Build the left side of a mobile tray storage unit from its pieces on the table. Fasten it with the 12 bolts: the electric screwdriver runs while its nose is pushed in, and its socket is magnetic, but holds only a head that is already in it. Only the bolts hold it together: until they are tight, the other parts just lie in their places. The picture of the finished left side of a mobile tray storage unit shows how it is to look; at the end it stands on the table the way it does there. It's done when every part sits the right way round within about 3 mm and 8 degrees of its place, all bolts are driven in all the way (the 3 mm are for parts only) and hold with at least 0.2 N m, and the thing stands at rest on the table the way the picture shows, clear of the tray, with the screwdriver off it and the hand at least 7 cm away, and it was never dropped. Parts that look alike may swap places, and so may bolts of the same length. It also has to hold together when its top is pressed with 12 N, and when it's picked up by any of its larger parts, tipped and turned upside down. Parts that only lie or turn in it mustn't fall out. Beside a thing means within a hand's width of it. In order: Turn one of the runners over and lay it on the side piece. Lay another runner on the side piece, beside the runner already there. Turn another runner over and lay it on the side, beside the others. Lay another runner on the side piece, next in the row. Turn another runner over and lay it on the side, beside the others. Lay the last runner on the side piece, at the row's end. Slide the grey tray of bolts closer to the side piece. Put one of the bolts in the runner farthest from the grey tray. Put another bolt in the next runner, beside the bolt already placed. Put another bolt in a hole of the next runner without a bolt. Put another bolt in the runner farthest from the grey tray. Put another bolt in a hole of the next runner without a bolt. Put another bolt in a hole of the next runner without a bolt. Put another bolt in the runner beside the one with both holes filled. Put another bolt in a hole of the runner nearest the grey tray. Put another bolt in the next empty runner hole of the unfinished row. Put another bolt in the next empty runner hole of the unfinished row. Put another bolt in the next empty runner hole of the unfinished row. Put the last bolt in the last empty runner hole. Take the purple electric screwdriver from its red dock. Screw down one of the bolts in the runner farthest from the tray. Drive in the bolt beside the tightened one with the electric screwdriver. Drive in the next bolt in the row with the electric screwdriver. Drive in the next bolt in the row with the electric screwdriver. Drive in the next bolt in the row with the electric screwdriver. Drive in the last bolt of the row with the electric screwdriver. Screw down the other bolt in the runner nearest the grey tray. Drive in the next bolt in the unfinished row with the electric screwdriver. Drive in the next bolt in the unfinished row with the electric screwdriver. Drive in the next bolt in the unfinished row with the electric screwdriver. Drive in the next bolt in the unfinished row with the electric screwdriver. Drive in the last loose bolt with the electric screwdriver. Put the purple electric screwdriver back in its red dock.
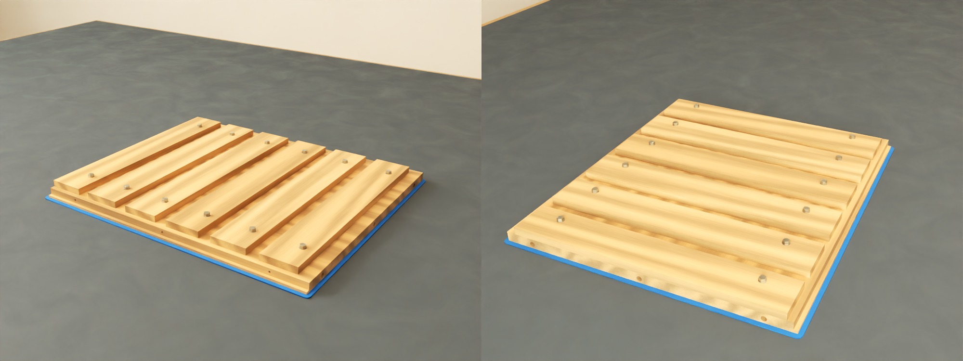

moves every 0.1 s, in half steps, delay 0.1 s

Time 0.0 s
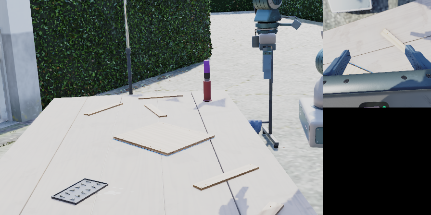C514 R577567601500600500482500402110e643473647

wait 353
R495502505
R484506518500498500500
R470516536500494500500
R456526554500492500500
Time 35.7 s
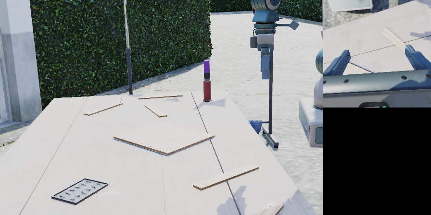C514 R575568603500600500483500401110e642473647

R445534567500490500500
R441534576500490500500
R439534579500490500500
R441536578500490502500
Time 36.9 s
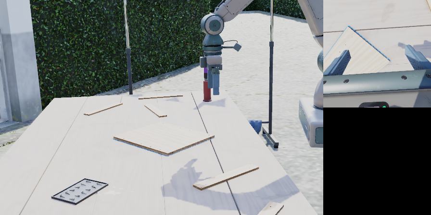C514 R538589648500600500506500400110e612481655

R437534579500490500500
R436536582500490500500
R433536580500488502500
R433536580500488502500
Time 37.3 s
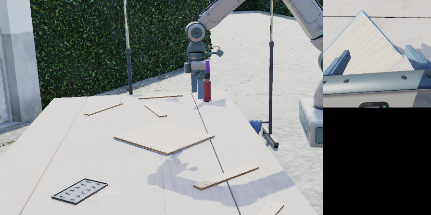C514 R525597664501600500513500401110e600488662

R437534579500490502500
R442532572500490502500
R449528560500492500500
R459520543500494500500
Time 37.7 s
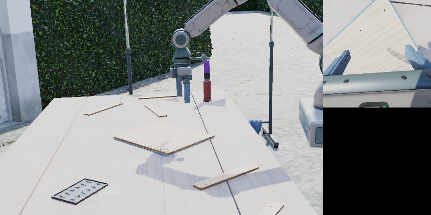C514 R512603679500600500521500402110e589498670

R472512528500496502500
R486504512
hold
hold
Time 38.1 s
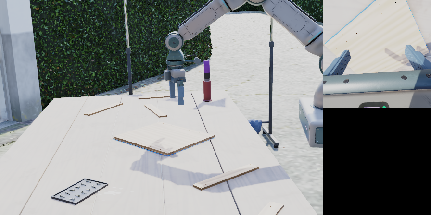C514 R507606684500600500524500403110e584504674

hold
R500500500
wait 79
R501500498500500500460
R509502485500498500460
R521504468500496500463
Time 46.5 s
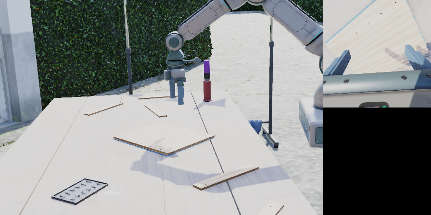C514 R507606683500600500523500403095e584503674

R533508442500492500500
R542514422500490500500
R547518408500488500500
R553520407500488498500
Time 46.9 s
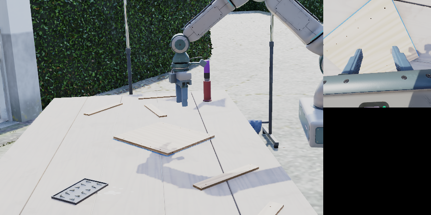C514 R513607673500600500528500404058e587499670

R557518406500488498500
R558516403500488500500
R554514402500488500500
R552512403500488500500
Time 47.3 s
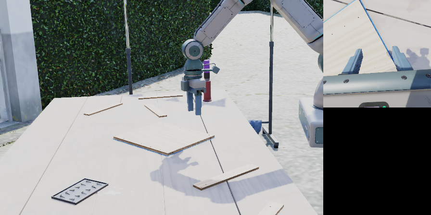C514 R524611654500600500536500407058e591495661

R550514401500488498500
R553514396500488500500
R553516396500488500500
R552516401500488500500
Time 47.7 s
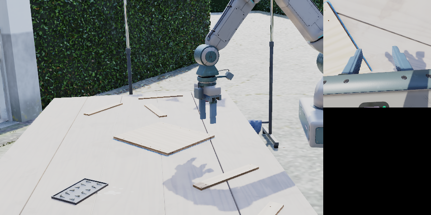C514 R535614634500600500544500410058e594492652

R550518403500488498500
R553518405500488500500
R554518402500488500500
R556518402498488500500
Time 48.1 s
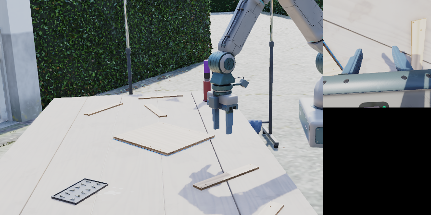C514 R545618614500600501551500414058e595492642

R553518407498490499500
R549518414500490500500
R537514431500492500500
R525508451500494500500
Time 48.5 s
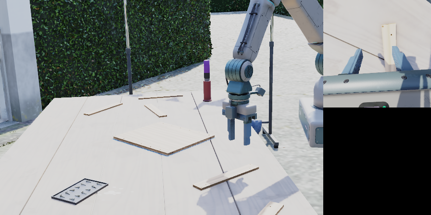C514 R556621595500600500557500418058e596493631

R513504476
hold
hold
hold
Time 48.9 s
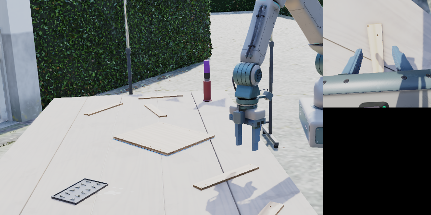C514 R559623588500600501559500420058e597494627

hold
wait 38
R498500500
R488502493501498498500
R471508482503500495500
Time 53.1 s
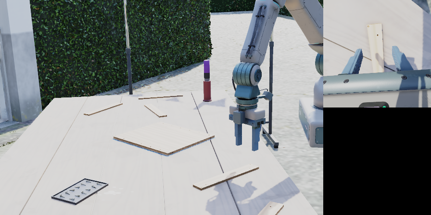C514 R559623589500600500559500420058e597494627

R453514466506500492500
R438520456508500490500
R427524446509500487500
R422528443509502487500
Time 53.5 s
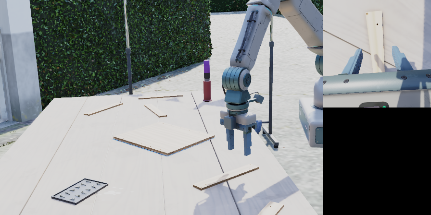C514 R551625583505600504560500420058e590501623

R418528444509502487500
R417526446509502487500
R419524446509500487500
R423522445509500487500
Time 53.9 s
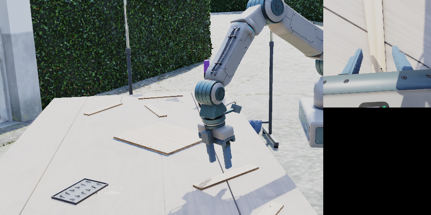C514 R534630572515598511559500419058e578521614

R435528454506500490500
R453538468505502495500
R473540484
R487534491
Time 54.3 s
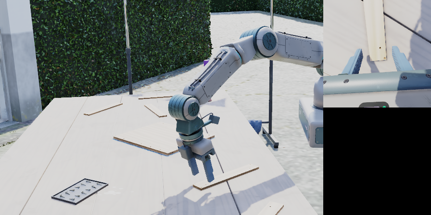C514 R521636563523596516559500419058e571545605

R495522497
hold
hold
R500498500500500500460
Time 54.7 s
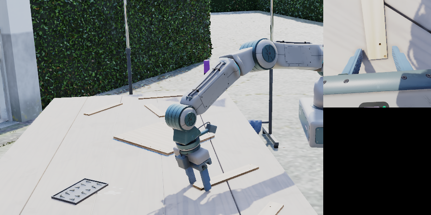C514 R520641561522596516558500419058e571552604

R500500500500500500460
R500500500500500500460
R500500500500500500490
R498500500500500500490
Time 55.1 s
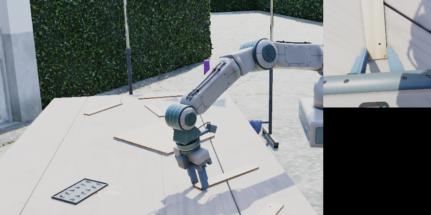C514 R520641561522596516558500419037e571552604

R498500500500500500490
hold
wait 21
R500494500498500500500
R500478502497500503500
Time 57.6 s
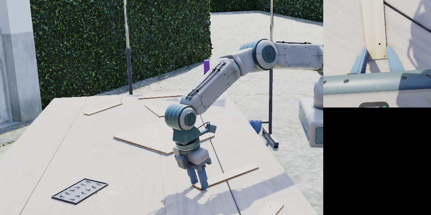C514 R520641561522596516558500419037e571552604

R501454504494498510500
R504428509488496517500
R510414516483492523500
R515406529479488524500
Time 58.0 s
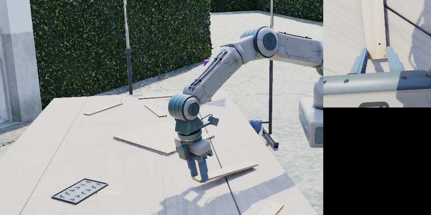C514 R520634562516598512559500420037e572539607

R520408538478486526500e546362577
R520412540476484527500
R519418536476484527500
R520424532475484525500
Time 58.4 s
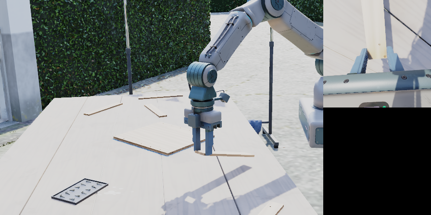C514 R524613569494600495568500426037e584506625

R522430530475484525500
R522436532475484525500
R521442534473484523500
R521450534472484521500
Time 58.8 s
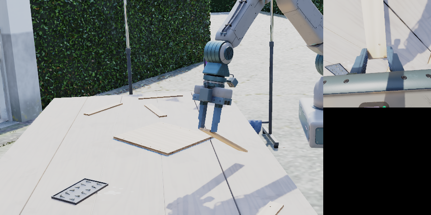C514 R527601575480596478575500433037e593494636

R519454536472484521500
R521458534472484519500
R520462532470484520500
R518464531469484518500
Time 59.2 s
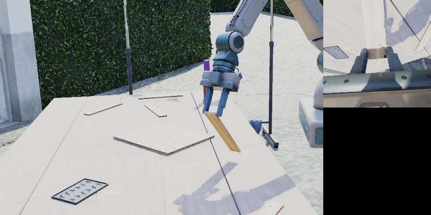C514 R532591581470586458582500442037e601487654

R520464530467484518500
R518466531467484518500
R516470533465484517500
R516478533465484515500
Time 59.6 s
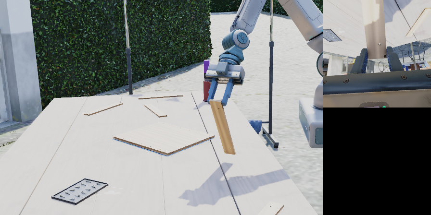C514 R536584587465570438587500451037e601492680

R516484531465484515500
R518488531465484515500
R517490529465486515500
R520494530464486513500
